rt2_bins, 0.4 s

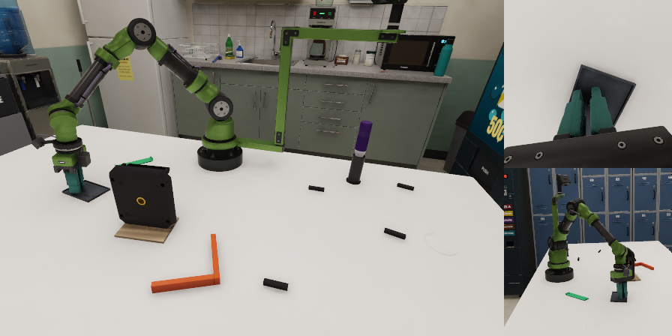R 335 -332 19, 4 -8 -100, -94 -35 0, 13. Camera 877 353 468, -86 -22 -47, -26 96 3

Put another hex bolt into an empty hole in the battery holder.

0 128 128 126 128 128 128 220
